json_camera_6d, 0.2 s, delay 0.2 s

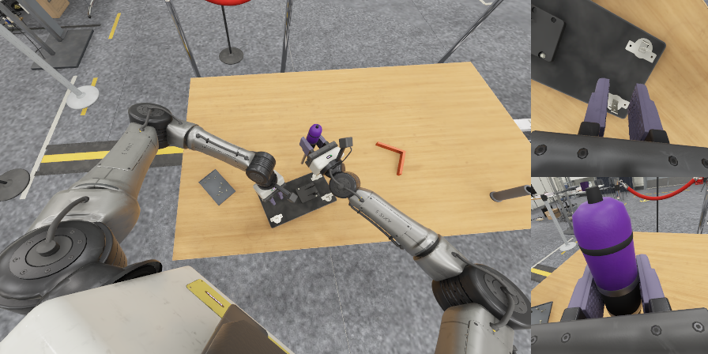R 139 -118 561, -51 -80 32, 86 -47 18, 36. L 35 75 656, 28 59 76, -77 60 -19, 24. Base. Head 34 68. Camera 1517, 0 -37 -93
{"right": {"position": [0.139, -0.118, 0.561], "rotation": [-0.005, -0.365, -0.931, 0.862, -0.473, 0.181], "gripper": 0.036}, "left": {"position": [0.035, 0.075, 0.656], "rotation": [0.570, 0.537, -0.622, -0.774, 0.605, -0.188], "gripper": 0.024}, "base": [0.000, 0.000, 0.000], "head": [0.592, 1.195]}

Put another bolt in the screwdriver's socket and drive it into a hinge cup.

{"right": {"position": [0.115, -0.154, 0.563], "rotation": [-0.004, -0.365, -0.931, 0.896, -0.415, 0.158], "gripper": 0.000}, "left": {"position": [-0.043, 0.049, 0.666], "rotation": [0.570, 0.694, -0.439, -0.810, 0.563, -0.161], "gripper": 0.009}, "base": [0.000, 0.000, 0.000], "head": [0.592, 1.195]}
